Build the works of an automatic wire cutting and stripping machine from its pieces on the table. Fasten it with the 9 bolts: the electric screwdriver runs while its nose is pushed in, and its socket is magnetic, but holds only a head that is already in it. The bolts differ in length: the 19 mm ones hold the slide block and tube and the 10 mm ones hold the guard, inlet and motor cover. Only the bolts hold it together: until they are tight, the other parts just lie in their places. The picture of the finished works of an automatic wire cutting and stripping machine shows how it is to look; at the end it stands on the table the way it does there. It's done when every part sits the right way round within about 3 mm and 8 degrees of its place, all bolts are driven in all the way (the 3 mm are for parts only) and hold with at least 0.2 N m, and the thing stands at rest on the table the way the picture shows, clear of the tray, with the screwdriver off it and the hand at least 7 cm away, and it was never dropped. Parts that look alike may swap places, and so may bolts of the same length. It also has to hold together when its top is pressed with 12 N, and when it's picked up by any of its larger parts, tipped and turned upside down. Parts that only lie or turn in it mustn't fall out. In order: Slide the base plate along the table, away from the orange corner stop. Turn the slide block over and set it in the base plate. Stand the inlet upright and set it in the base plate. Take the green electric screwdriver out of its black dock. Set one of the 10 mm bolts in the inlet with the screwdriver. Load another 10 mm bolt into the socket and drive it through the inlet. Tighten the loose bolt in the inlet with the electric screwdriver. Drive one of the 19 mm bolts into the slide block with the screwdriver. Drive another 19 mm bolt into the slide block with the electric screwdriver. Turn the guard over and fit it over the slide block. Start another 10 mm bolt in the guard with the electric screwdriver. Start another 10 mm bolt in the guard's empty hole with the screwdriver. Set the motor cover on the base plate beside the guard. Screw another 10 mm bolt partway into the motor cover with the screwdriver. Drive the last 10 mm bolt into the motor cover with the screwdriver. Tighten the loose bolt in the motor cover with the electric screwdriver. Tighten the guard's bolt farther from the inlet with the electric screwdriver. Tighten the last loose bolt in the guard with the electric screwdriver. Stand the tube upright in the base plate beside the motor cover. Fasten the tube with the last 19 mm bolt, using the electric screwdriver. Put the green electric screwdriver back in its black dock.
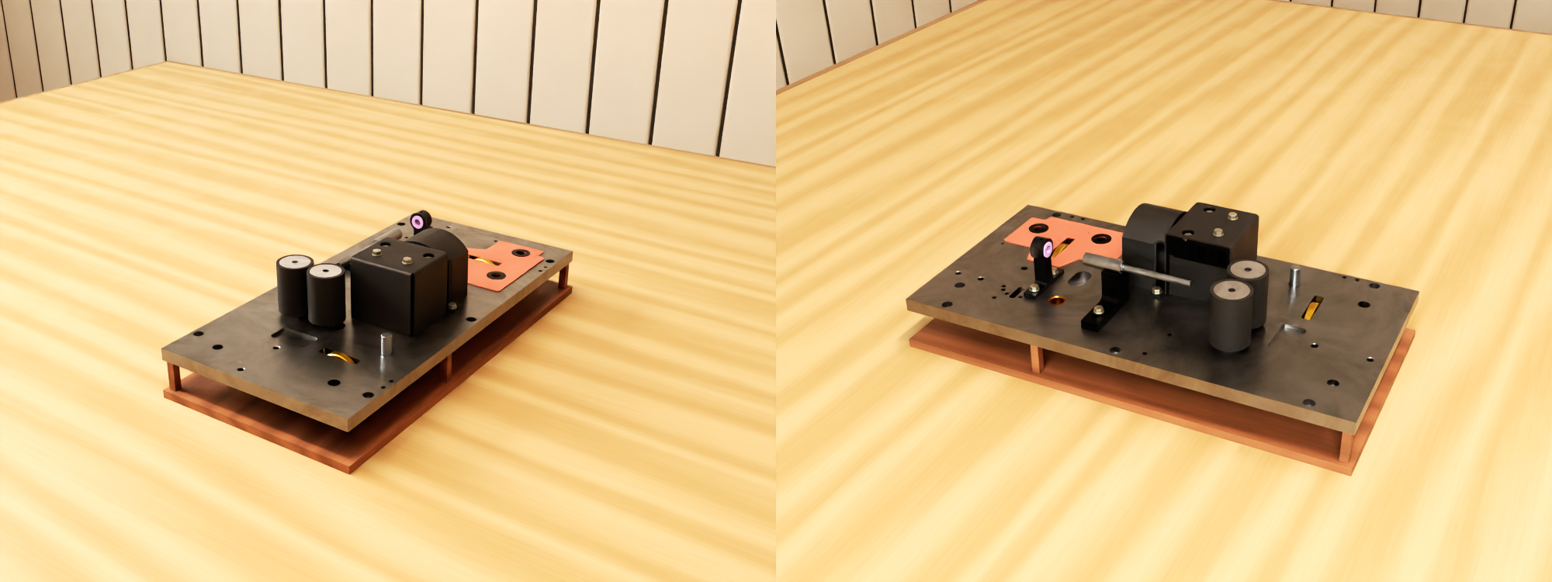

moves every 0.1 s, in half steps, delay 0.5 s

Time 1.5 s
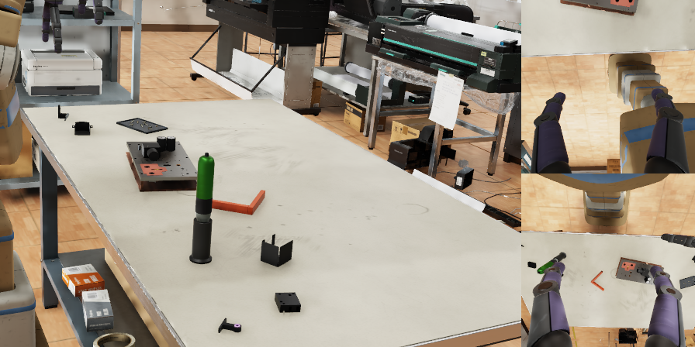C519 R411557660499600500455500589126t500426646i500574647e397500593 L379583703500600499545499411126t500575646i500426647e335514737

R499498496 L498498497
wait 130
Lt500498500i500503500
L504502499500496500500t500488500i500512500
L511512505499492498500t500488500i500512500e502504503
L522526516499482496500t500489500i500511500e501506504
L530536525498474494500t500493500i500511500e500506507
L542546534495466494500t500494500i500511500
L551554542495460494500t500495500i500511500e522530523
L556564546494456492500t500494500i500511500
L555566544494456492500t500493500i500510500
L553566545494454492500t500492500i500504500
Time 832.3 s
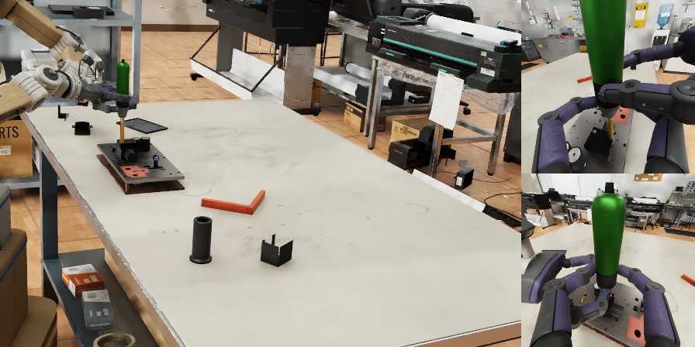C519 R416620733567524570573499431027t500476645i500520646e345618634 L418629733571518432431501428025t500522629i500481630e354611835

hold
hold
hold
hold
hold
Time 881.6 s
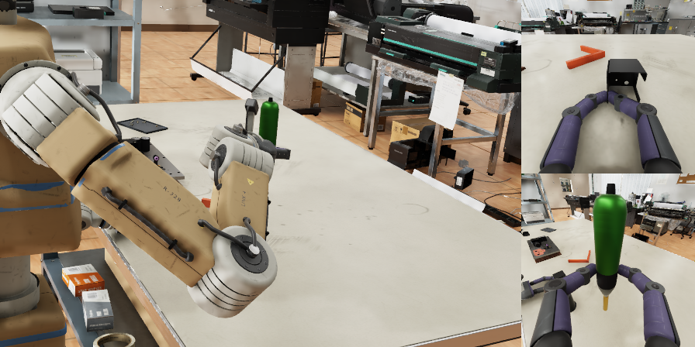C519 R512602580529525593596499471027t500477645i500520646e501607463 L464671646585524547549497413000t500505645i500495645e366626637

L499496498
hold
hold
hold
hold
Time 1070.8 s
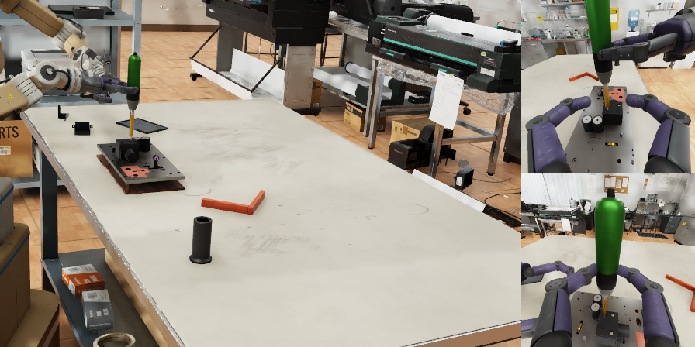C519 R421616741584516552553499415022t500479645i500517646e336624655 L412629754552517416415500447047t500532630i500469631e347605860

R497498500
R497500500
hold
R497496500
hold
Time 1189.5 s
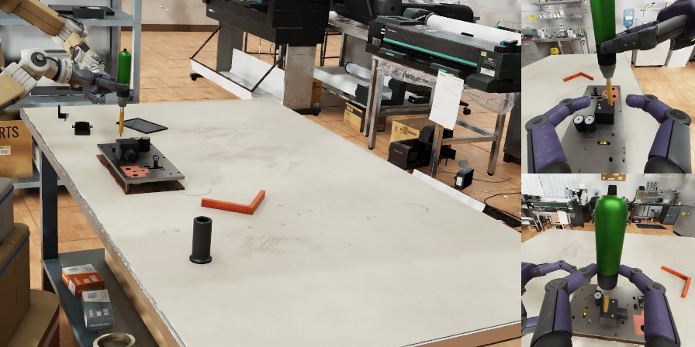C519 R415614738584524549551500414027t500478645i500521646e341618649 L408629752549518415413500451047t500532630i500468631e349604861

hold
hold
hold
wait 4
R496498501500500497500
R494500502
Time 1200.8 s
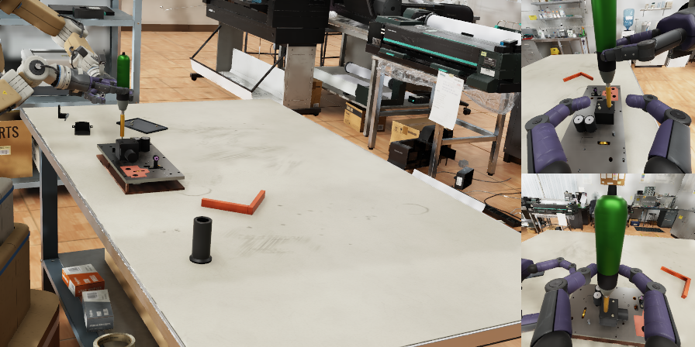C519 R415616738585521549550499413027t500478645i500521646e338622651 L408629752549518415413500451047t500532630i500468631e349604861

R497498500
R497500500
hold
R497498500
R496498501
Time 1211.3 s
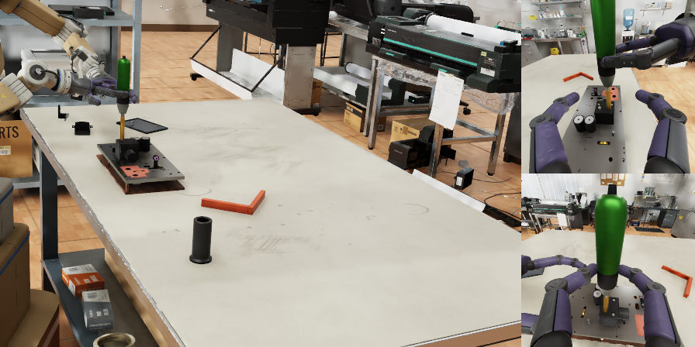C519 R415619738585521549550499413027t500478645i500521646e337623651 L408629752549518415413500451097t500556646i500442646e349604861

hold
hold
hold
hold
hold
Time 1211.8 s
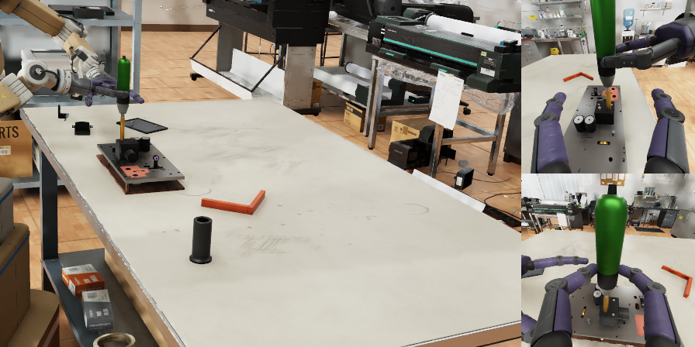C519 R415619738585521549550499413027t500478645i500521646e337623651 L408629752549518415413500451126t500575646i500426647e349604861

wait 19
Lt500497500i500504500
L496500501505504496500t500488500i500512500
R496500498 L494504502513508491500t500488500
R496496498 L493512508524518482500t500489500i500510500
R497490500 L491520511533528474500t500493500i500510500
R497482500 L489526518539538462500t500494500i500511500
R497472500 L487530522541546455500t500495500i500510500
R497466500 L484526532539550449500t500494500i500510500
R497470500 L481524539535552447500t500493500i500511500
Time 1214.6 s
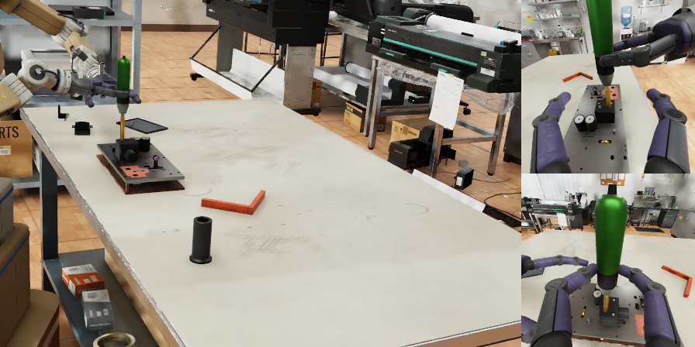C519 R415618738585521549550499413027t500478645i500521646e337622651 L408630752547520414412505453112t500565646i500436647e349603861

R497474500 L475522548532554442500t500493500e513452511
R498482501 L471522551528554440500t500492500i500504500
R498488501 L468520558526554437500t500492500i500503500
L465518558522552439500t500503500
L460516561521550437500t500501500i500509499
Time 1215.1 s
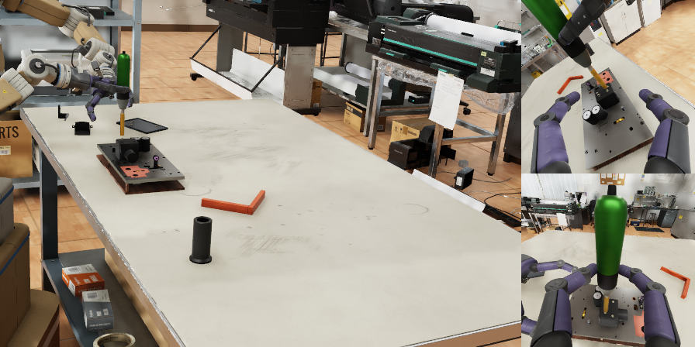C519 R415615738585522548550499413027t500478645i500521646e338621651 L405637757527536411411546492088t500555646i500450647e354593864

L456518565523550436500t500497499i500512498
L455518570523552436500e483460527
L456520572523552436500t500495500i500495500
L459518572523552436500i500491501
L458518575526552437500
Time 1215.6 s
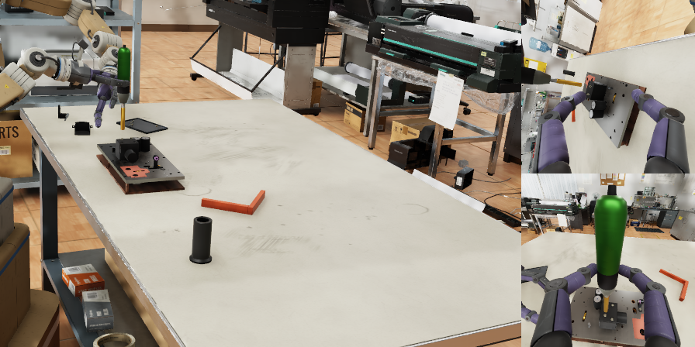C519 R415611738585521549550499413027t500478645i500521646e340620651 L397644771509549413455580540069t500545646i500459647e354583868

L456514579526552437500
L453512581527552438500
L453512584530554439500
L453514584531554440500e436492537
Re506494495 L458514578528550447500
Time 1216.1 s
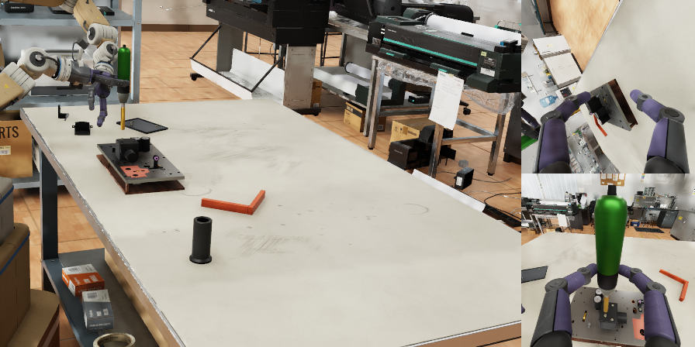C519 R415611738585521549550499413027t500478645i500521646e340620651 L386650790504562422525575561061t500541646i500463646e347574877

L464512569527544456500e439504525
L474506549521534465500
L478508531516522478500
L488502514509512489500
L495500504
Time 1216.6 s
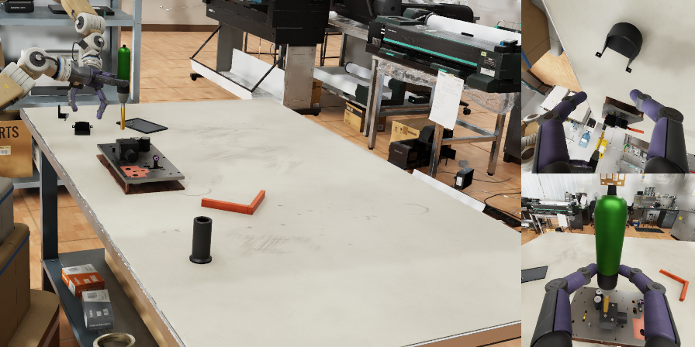C519 R415611738585521549550499413027t500478645i500521646e340620651 L375654811509577436582530548065t500541646i500460647e333568887

hold
hold
hold
hold
hold
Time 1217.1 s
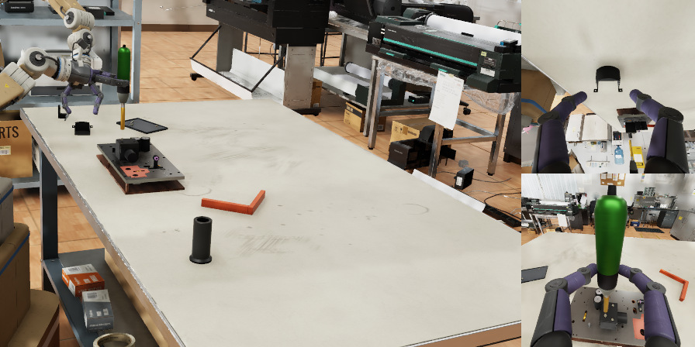C519 R415611738585521549550499413027t500478645i500521646e341619650 L369657824515583446596500527065t500541646i500460647e321569891

hold
hold
hold
hold
hold
hold
hold
Ri500460477
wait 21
L498498497
L498504494499502498500
L497514490
L498526487499502498500
L500532483
L503536483499502498500
L504532485
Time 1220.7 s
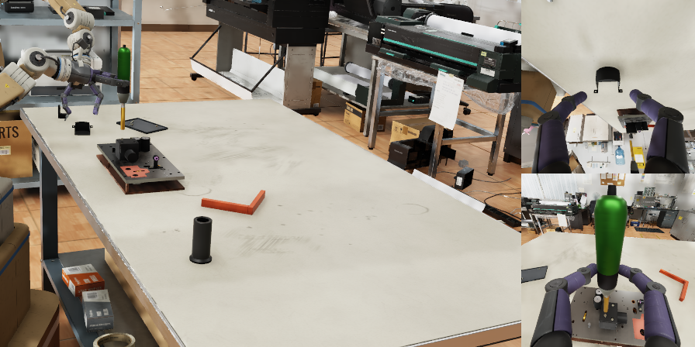C519 R415611738585521549550499413027t500478646i500521646e341619650 L369657824515583446596500527065t500541646i500460647e322569891

L502526489
L500518493
L498510497
L498504497
hold
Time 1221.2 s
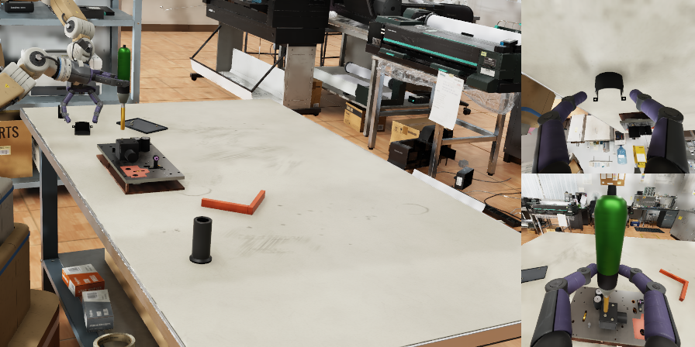C519 R415611738585521548550499413027t500478646i500521646e341619650 L369664820515582445597499525065t500541646i500460647e327572889

L499498498
Lt500496500i500504500
Lt500488500i500512500
Lt500488500i500512500
Lt500489500i500512500
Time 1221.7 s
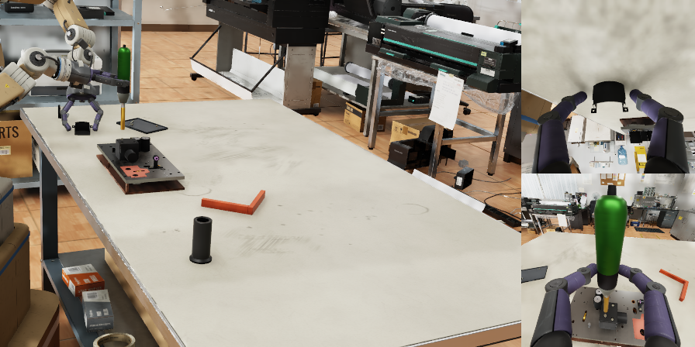C519 R415611738585521549550499413027t500478646i500521646e341619650 L370669819515582445597499525065t500541646i500460647e330574888

Lt500495499i500507499
Lt500489497i500516496
Lt500482494i500527491
Lt500480493i500529489
Lt500479493i500531489
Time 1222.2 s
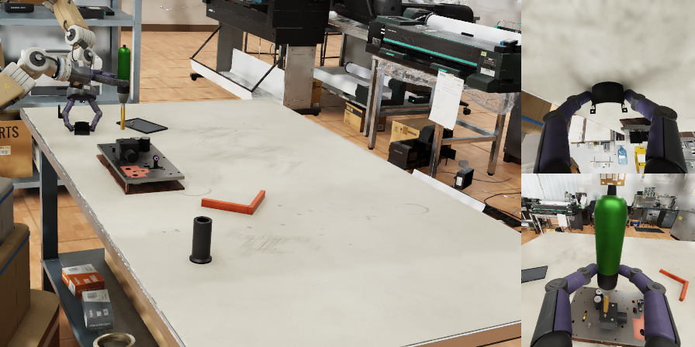C519 R415611738585521549550499413027t500478646i500521646e341620650 L370670819515582445597499525045t500531646i500469647e330575888

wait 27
Lt500480494
hold
hold
hold
hold
hold
hold
hold
hold
hold
hold
hold
hold
R499494498
R506488498500502500500 L498494497
R515478497500506500500 L499486496
R525466490500512500500 L498472494500496503500
R532458479500516500500 L500458493498490507500
R534452462502514499500 L506444488494478512500
R533450446502510499500 L513432481490468520500
R519458427502500499500 L519428469487456527500
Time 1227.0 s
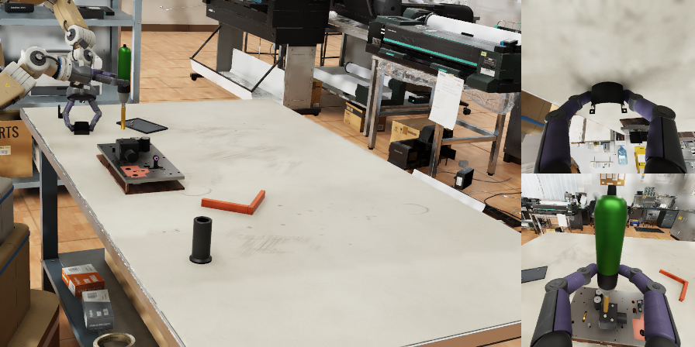C519 R416611738585522548549499413027t500478646i500521646e341619651 L370669819515582445597499525041t500528646i500471646e330574888

R502474414500490500500 L525428457484450532500
R479496407500476503500 L528432447482446536500
R462508407500466503500 L532434442480444537500
R448518409501458502500 L536438434481444539500
R442522414500452500500 L539444424479444540500
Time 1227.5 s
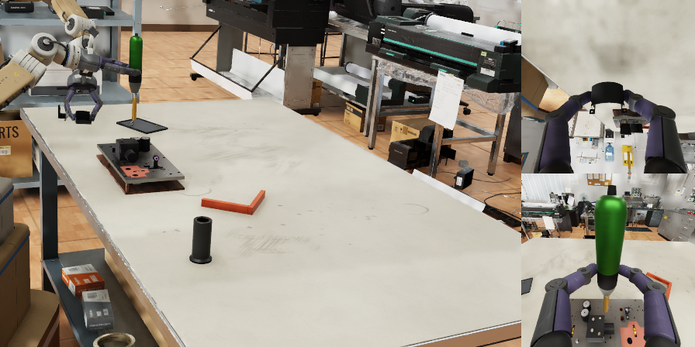C519 R424601731590521539540499408027t500478646i500521646e346616651 L371658817516581444592508538041t500528646i500471646e327571889

R446524423500454500500 L544454421478444538500
R456520436502460499500 L545460423478444538500
R465518456502468499500 L544464421477446539500
R474512474499478498500 L546466417477446539500e566494444
R483504490499488498500e495486494 L546474417477448539500
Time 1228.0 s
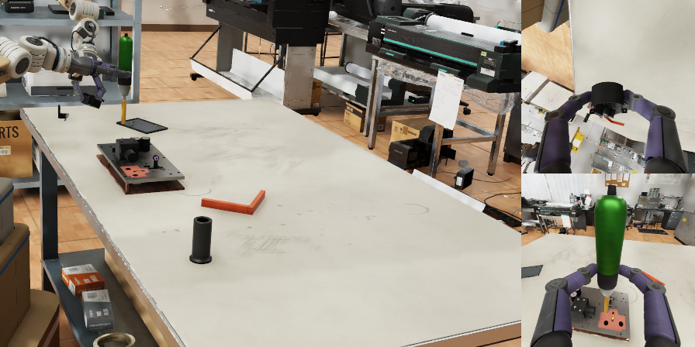C519 R419600709579522557558500419027t500478646i500521646e332602625 L379642803520578440558540571041t500528646i500471646e334567886

R490500497 L549480415475448540500
L547488416473448542500
L546494414475448543500
L544498418475450543500
L544502421473450542500
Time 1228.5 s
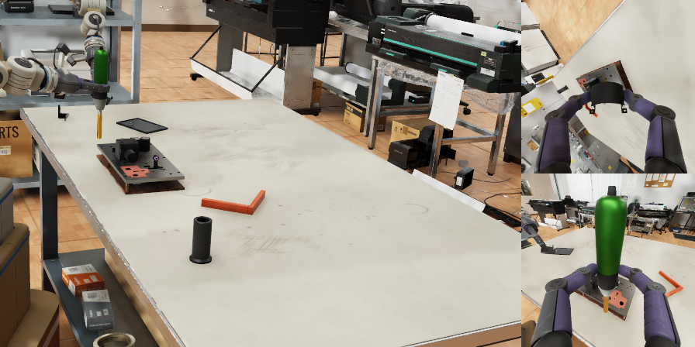C519 R409606695558522579581500441027t500478646i500521646e318589613 L392632782523573436501565576040t500528646i500471646e350566875

L543508424473450542500
L543512427473450544500e525536430
L539520432473452544500
Rt500528487 L537526436471452546500
L533530444470454544500
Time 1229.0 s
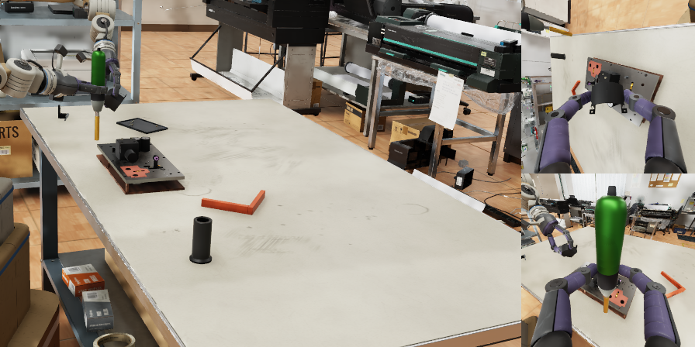C519 R408606695556521580582500443027t500478646i500521646e318588613 L405629759526569432446569548040t500528646i500471646e364569857

L531534448470454544500
L527540458473458542500
L521542467474462539500
Ri500460478 L515542479479468533500
L508538487485476523500e482550469
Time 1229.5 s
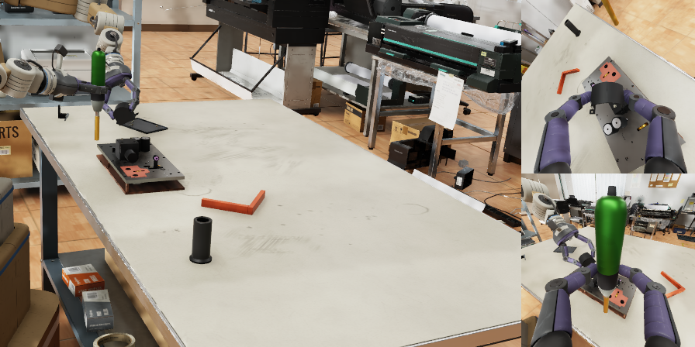C519 R408606695556521580582499443027t500478646i500521646e318588613 L416633740530563429411545503040t500528646i500471646e370579840

L504528495491486511500
L500520500496494505500e487528485
L500506503498498501500
hold
hold
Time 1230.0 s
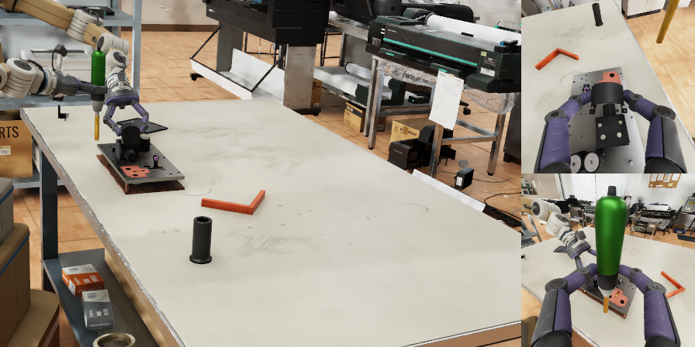C519 R408606695556521580582499443027t500478646i500521646e318588613 L423643728533558425407506464040t500528646i500471646e369593827

hold
hold
hold
hold
hold
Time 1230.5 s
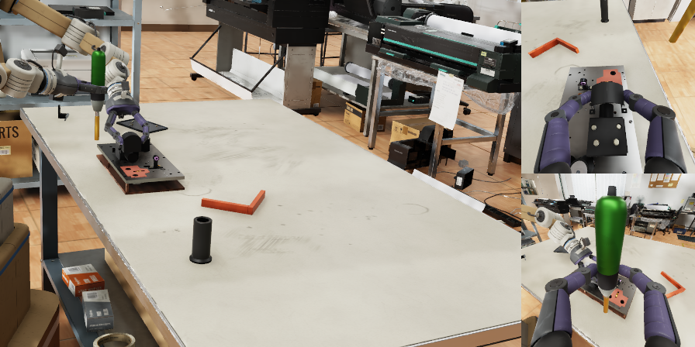C519 R408606695556521580582499443027t500478646i500521646e318588613 L424648727534557425409499458040t500528646i500471646e366599824

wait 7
L498496504
L502494506499498498500
L502492506
L499494506
Li500531489
hold
hold
hold
hold
hold
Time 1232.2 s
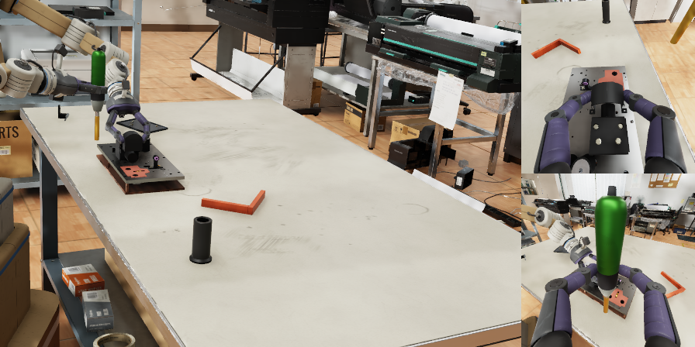C519 R408606695556521580582499443027t500478646i500521646e318588613 L424647728535556425410499457040t500528646i500471646e366599825

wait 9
L498498504
L498500507
L498502507
L498504507
L496506505
L496506505
L497506502
L498506501
L498506501
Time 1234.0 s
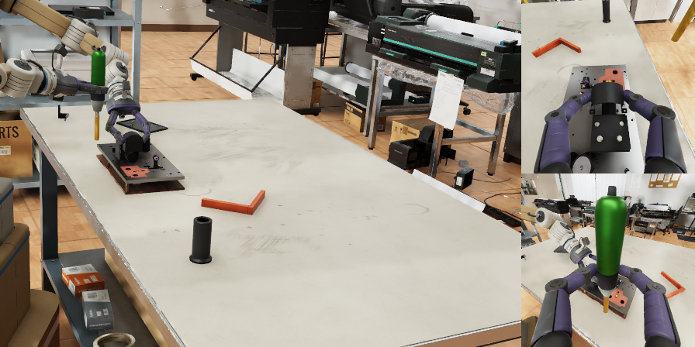C519 R408606695556521580582499443027t500478646i500521646e318588613 L425648729535556425410499457040t500528646i500471646e366599826

L497506502
L497508502
L497508502
L497508502
L496508501
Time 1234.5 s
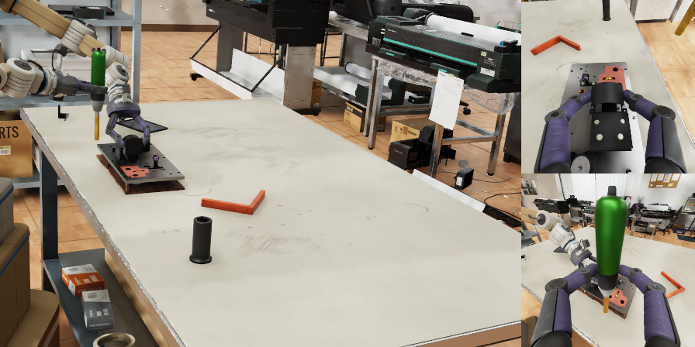C519 R408606695556521580582499443027t500478646i500521646e318588613 L425650729535556425410499457040t500528646i500471646e365601825

L496508501
L497506502
L498504504
L500504503
L498502501
